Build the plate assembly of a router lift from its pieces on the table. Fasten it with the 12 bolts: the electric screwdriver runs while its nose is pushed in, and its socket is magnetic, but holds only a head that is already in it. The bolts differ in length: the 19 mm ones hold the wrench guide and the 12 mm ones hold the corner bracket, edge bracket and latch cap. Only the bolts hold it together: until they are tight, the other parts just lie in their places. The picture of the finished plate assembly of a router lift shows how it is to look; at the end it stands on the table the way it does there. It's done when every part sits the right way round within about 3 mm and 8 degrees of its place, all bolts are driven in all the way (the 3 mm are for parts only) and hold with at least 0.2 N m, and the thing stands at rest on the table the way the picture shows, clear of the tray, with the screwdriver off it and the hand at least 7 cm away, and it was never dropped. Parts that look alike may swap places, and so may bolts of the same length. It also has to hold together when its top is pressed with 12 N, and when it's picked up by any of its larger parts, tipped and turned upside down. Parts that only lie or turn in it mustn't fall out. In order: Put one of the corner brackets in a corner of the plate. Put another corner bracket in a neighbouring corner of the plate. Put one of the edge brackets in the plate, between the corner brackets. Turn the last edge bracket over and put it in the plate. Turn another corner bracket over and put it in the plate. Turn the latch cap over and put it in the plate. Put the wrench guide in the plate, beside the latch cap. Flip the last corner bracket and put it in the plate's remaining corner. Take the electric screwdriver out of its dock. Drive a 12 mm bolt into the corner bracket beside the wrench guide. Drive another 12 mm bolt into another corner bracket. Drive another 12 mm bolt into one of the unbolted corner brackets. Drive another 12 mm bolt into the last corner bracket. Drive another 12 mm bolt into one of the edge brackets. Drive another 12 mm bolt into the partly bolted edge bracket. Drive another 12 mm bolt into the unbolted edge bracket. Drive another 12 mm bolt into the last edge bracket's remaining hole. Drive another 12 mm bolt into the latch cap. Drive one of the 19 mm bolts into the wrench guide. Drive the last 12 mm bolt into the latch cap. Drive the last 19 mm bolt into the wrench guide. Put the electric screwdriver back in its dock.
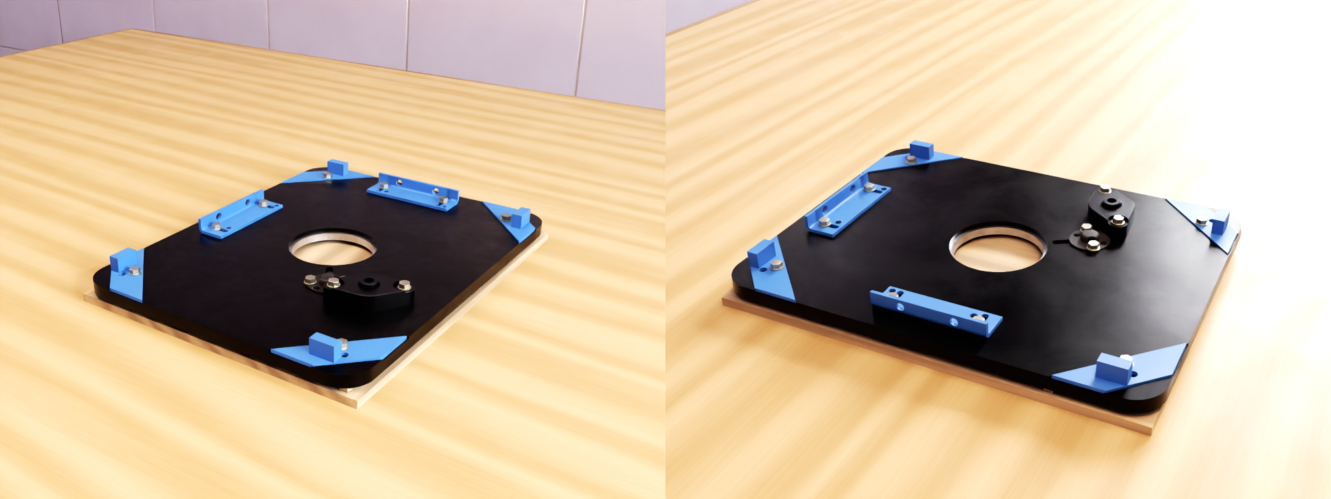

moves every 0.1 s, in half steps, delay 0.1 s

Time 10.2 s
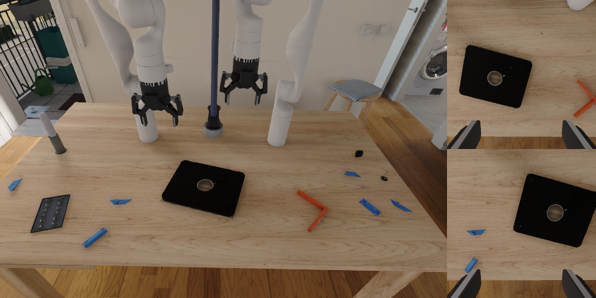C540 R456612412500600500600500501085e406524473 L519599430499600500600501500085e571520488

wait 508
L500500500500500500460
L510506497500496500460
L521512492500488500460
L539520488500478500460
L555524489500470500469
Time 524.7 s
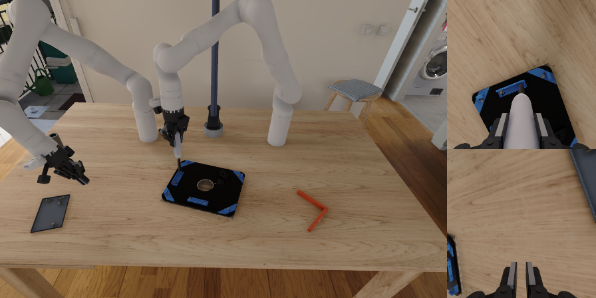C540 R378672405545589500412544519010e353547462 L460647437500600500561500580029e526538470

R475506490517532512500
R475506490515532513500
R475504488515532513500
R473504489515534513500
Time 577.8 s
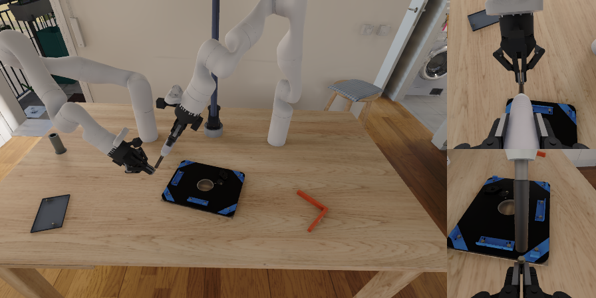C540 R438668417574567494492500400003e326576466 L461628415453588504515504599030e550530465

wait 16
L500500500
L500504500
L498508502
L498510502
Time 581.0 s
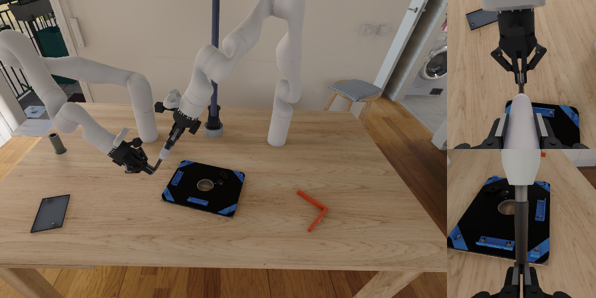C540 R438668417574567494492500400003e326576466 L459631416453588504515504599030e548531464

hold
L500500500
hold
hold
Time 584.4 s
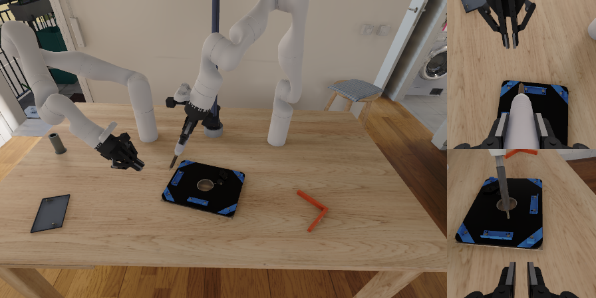C540 R428662416572569493484507402013e325571476 L473628419464593503515503599030e552528469

R470508479527526507500 L608512532499500466500
R468508481527526507500 L608514534499500466500
R468508481527528507500 L610518534499500466500
R468506479527528507500 L596526533497502470500
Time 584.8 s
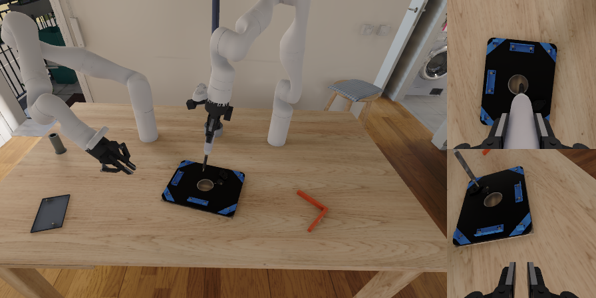C540 R421663412567574494465525410013e330564474 L495631425487599501515501599030e556524477

R468508479525528508500 L566540522498502480500
R468508479525528508496 L537548510499500488500
R468508481525528510500 L514542503
R468508481523528510500 L504526500
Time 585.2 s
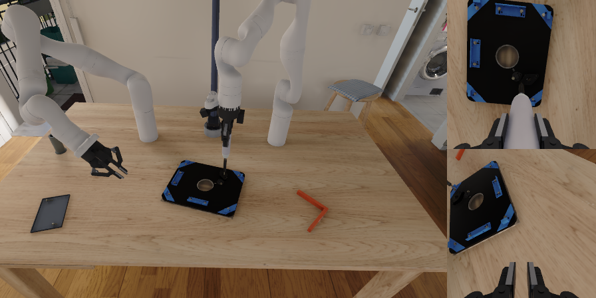C540 R414665407562578495446538425013e336558472 L508639429499600500516500599030e557523480

R468510481523530508500 L502514498
R468510481523530508500 L500506498
R470508481521530510500 L500504500
R472506483521530510500 L498502502
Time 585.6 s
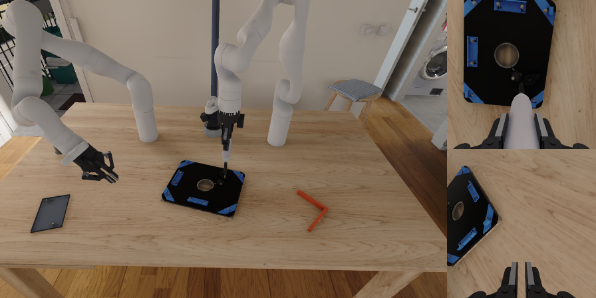C540 R407667403557582496430546446008e342554468 L508642429500600500516500599030e556524479

R472506481521532508500
R470508481521532508500
R470506479519532510500
R472504479519532510500
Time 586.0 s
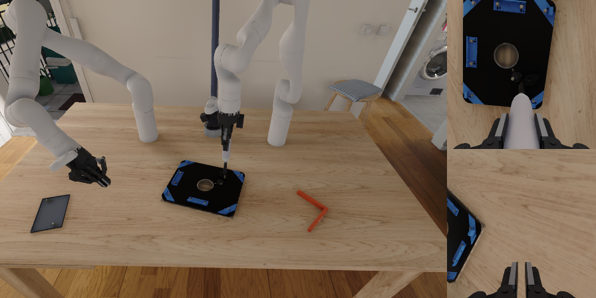C540 R401668399551586496417548471008e348550464 L508643429500600500516500599030e555524479

R470506481519532508500
R468506481519532508500
R470504481517532510500
R470504479517534510500
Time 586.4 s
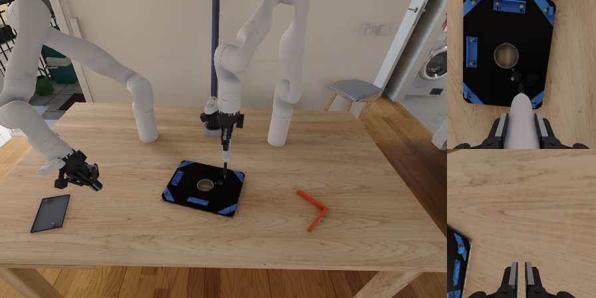C540 R394670395545590497410544498008e354548459 L508643429500600500516500599030e555524479

R468506481517534510500
R466508481515534509500
R470508477515534509500
R470512479515534511500
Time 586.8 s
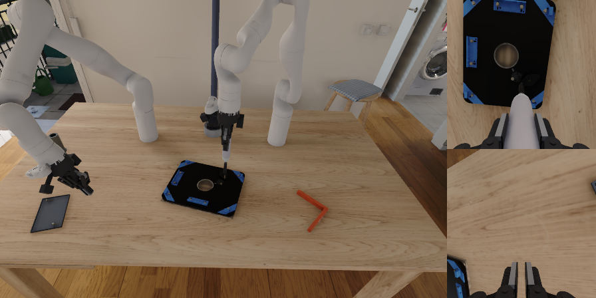C540 R387671391538592498411537526008e359547455 L508643429500600500516500599030e555524479

R472510479513534511500
R470510481513534511500
R470506479513534511500
R472506481513534509500
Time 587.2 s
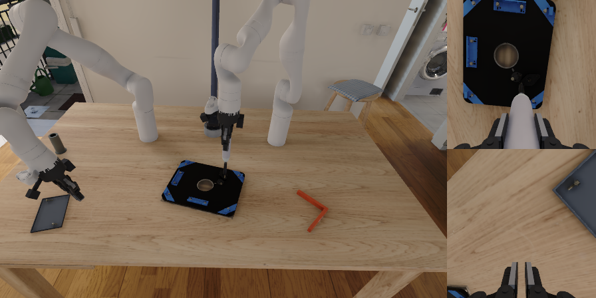C540 R381673387531595499418527551008e364547450 L508643429500600500516500599030e555524479

R468506481511536511500
R470508483511536511500
R474506482511536511500
R470508483509536511500
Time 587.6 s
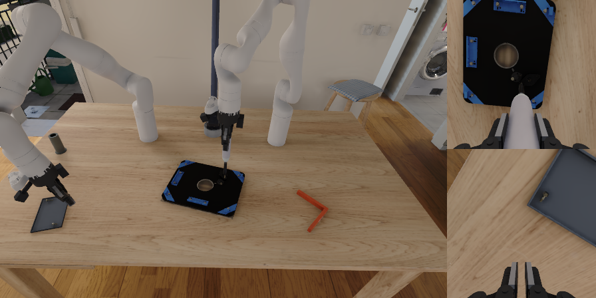C540 R375674383524597500433517572008e369548445 L508643429500600500516500599030e555524479

R472508481509536511500e514508481
R472508481509536509500
R470506481507536509500
R468508481507536511500
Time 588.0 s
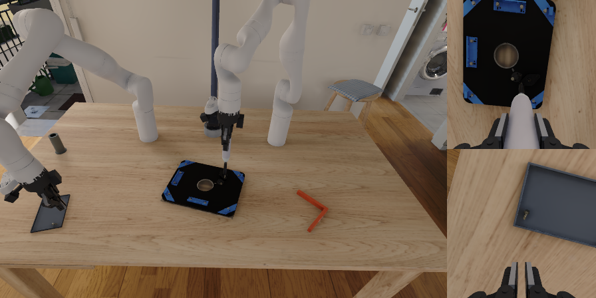C540 R369675379518598501454508589008e372550441 L508643429500600500516500599030e555524479

R470514479507536511500
R476526480505532510500
R481548488505522508500
R489560493502510504500
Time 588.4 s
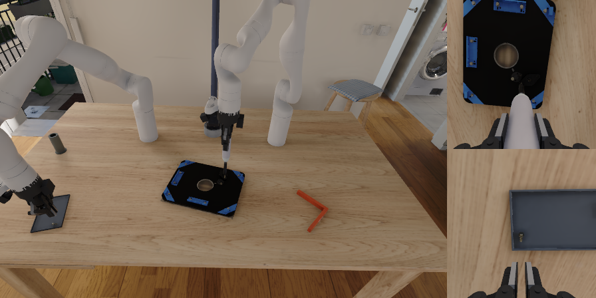C540 R363680375511599502477501597008e375553435 L508643429500600500516500599030e555524479

R494550499
R496530500
R500518502
R500514502
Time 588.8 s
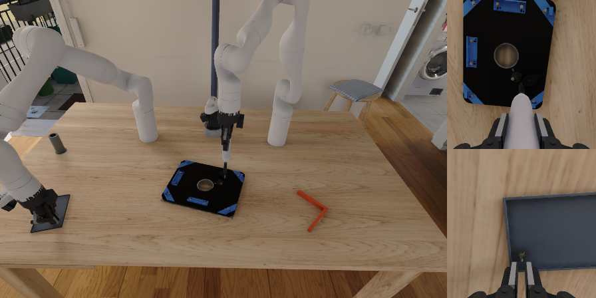C540 R362689375510599502479500598008e374559430 L508643429500600500516500599030e555524479

R500508498
R498508500
R496506500
R494504501
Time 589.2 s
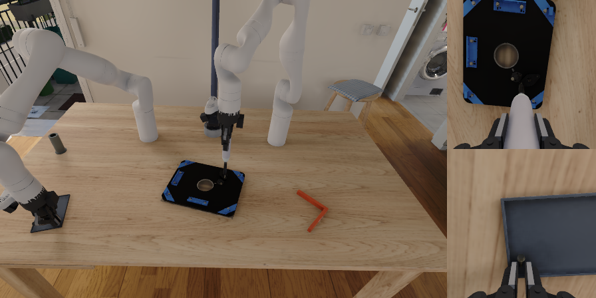C540 R362691375510599502479500598008e374560430 L508643429500600500516500599030e555524479

R494504501
hold
R498502500
R498502500
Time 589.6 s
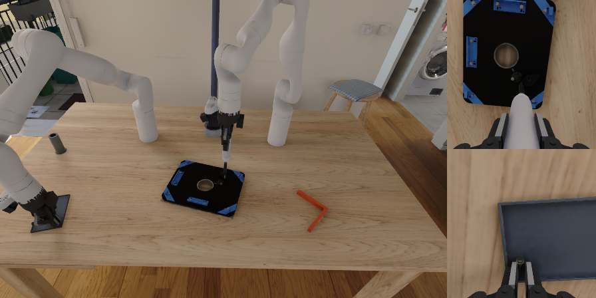C540 R361692375510599502479500598008e373560430 L508643429500600500516500599030e555524479

R500502500
R502502500
hold
hold
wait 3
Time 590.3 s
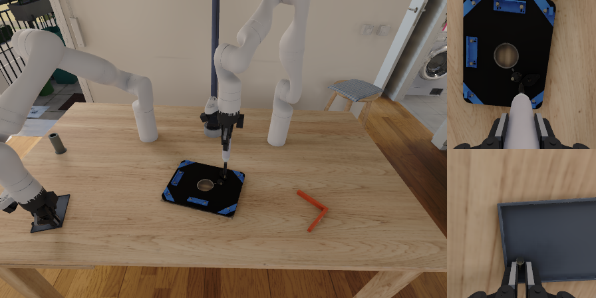C540 R361692375510599502479500598008e373560430 L508643429500600500516500599030e555524479

hold
hold
hold
hold
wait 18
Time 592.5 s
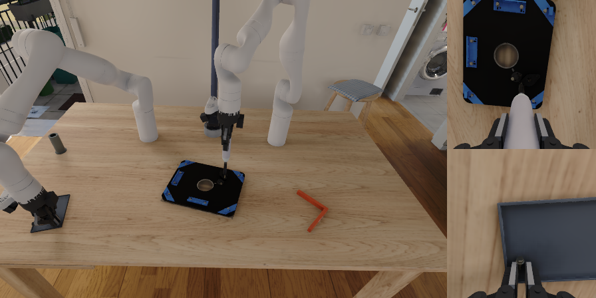C540 R361692375510599502479500598008e373560430 L508643429500600500516500599030e555524479

hold
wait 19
R502502500500500500495
L500500500
L502502502
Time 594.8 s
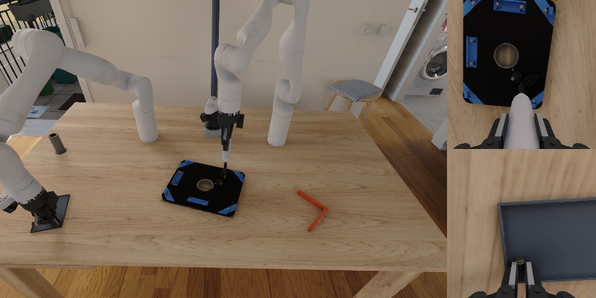C540 R361692375510600502479500598008e374560430 L508643429500600500516500599030e555524479

R500502500500500500495 L502504502
hold
L500502498
hold
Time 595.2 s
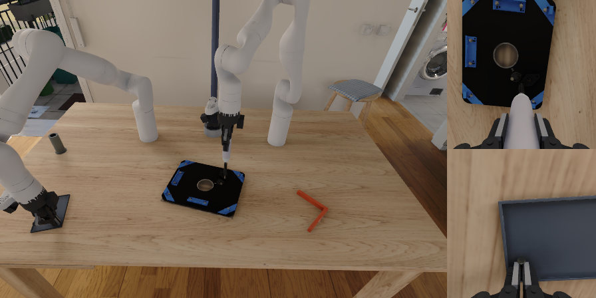C540 R361692375510600502479500598003e374560429 L508643429500600500516500599030e555524479

L500504500
Le492502503
L500504500
L500502500
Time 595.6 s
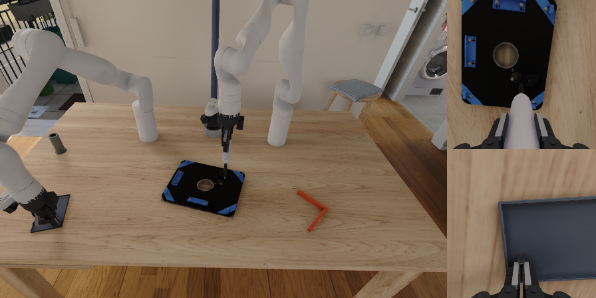C540 R361692375510600502479500598003e374560430 L508644429500600500516500599030e555524478

L500502500
L500500500
hold
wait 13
R500490500 L500500500
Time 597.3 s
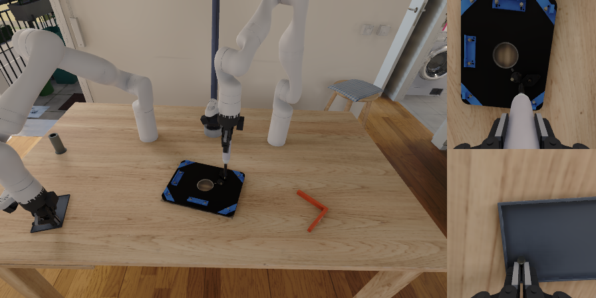C540 R361692375510600502479500598003e374560430 L508645429500600500516500599030e554524479

R500474502 L500502500
R504448504498494498500 L500506500
R515434509498486496500 L500506500
R525444512497478494500 L500506500
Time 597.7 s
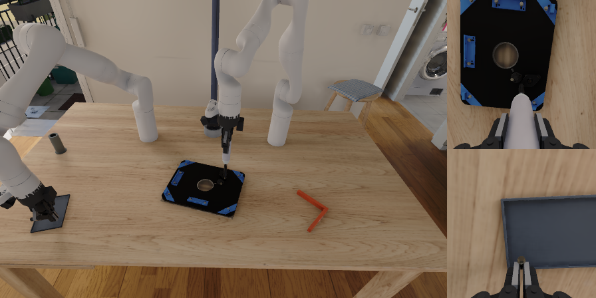C540 R361685376510599501476501597003e374557432 L508646429500600500516500599030e554525478

R532468517495470490500 L500506500
R532488521495466490500 L500506500
R532494523493464491500 L500506500
R536492517493464491500 L500508502
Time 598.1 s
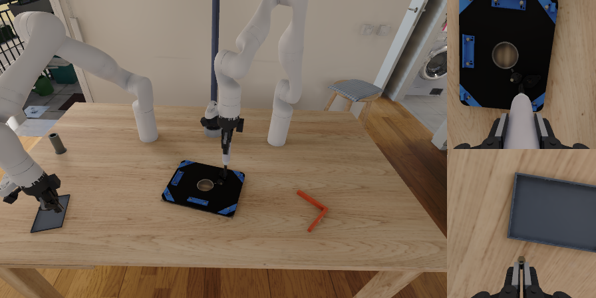C540 R368679380516599501456506590003e374551438 L508647429500600500516500599030e553525478

R534494517493464491500 L500510502500500500500
R538496516491464489500 L500510502
R536498519491464491500 L498510502
R534496517491466491500
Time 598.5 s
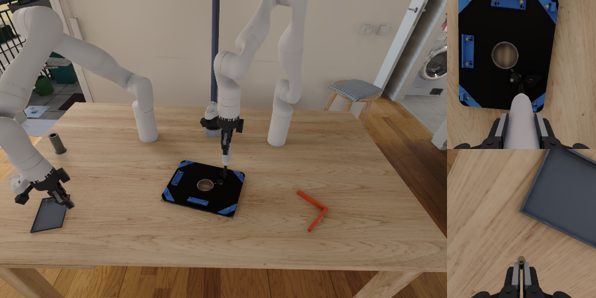C540 R375677383522598500435515574003e371549442 L508648429500600500516500599030e553525477

R534496515489466491500 L498510502
R532496515489466491500
R532494519489466489500e472500523 L500510502
R532494519489466489500
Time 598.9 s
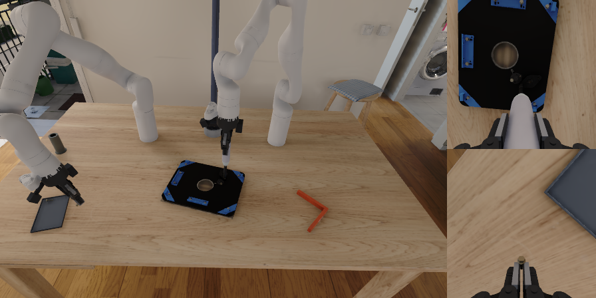C540 R382677387528596499419524554003e367548446 L507648429500600500516500599030e553525477

R532494521487466491500
R536494519487466491500 L500510502
R536496519487466491500
R536496519487466491500 L500510502
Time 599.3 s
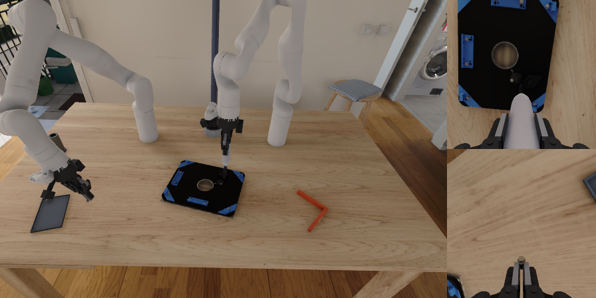C540 R390675391534594498410533530003e363547451 L508648429500600500516500599030e553525477

R534498521485466491500 L500510502
R534496521485466491500
R534496519485466491500 L500510502
R534494517485468491500 L500510500
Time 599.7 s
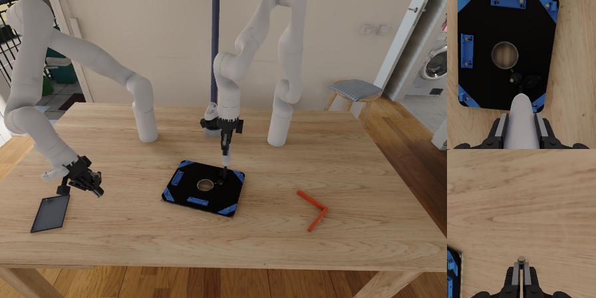C540 R397675395540592497408540503003e359548454 L508648429500600500516500599030e553525477

R534492521483468492500 L498510500
R532492519483468492500e468510521 L498512500
R536494517483468492500 L500512502
R536498515483468492500
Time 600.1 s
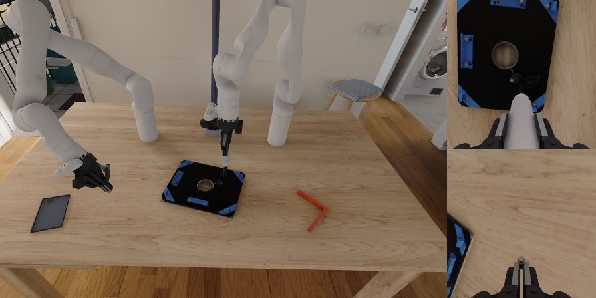C540 R404673398545589497413543476003e354549458 L507649429500600500516500599030e552525476

R536498517481468492500 L502512502
R534496519481468492500
R534494519479470492500 L500512500
R536494519481470492500
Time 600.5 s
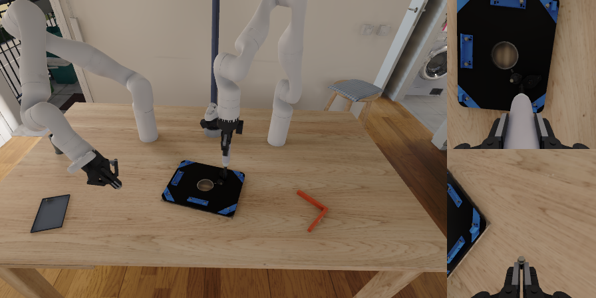C540 R412672402551586496424543451003e348552461 L508649429500600500516500599030e552525477

R536494519479470492500
R536494519479470492500 L500512502
R536496521479470492500
R534494519479470492500
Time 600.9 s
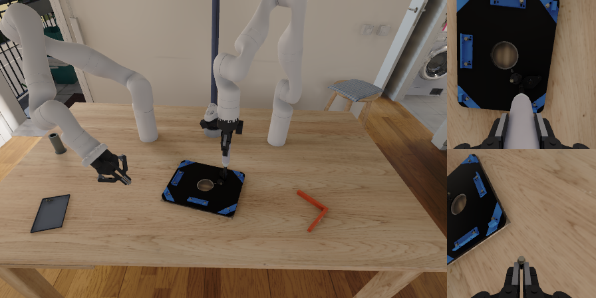C540 R419671406557582495440537429003e343555463 L508649429500600500516500599030e552525476

R532494519477470492500
R532496519477472492500 L500512500
R534496519477472492500
R536494519477472492500 L502512502
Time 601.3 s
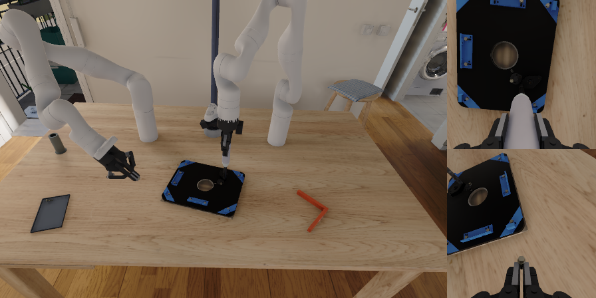C540 R426670410562578495458527413003e337560465 L508649429500600500516500599030e552525476

R534492519475472494500 L502512502
R530494521475474494500 L502512502
R528494519475474492500
R524494518479478492500 L502512502
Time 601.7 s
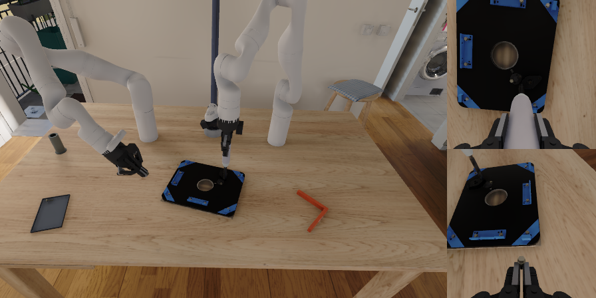C540 R433669414566575494478512403003e333565465 L508649429500600500516500599030e552525476

R519496512485482495500 L502514502
R515498509490488497500
R511498505 L500512502
R504500502498498500500 L500514502
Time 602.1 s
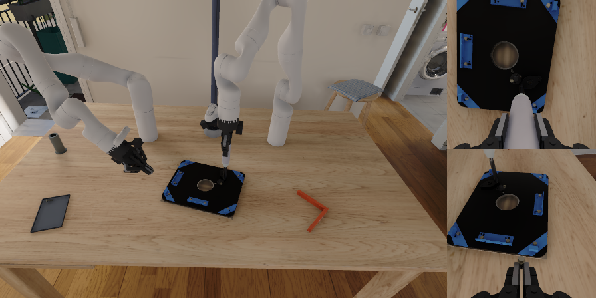C540 R437668416569572494490502401003e329571466 L508650429500600500515500599030e552525476

R502500500498498500500
hold
R502500500
L500506502
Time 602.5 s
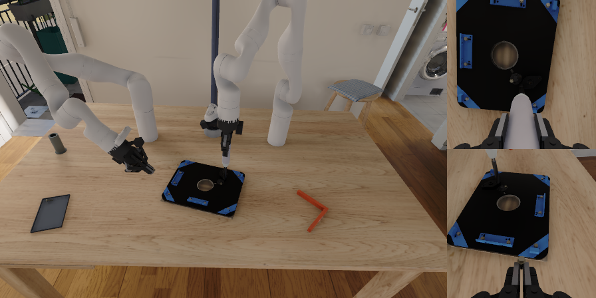C540 R438668417570572494491501400003e329571465 L508650429500600500516500599030e552525476

L500494502
L498480502
L498470502
L498454502
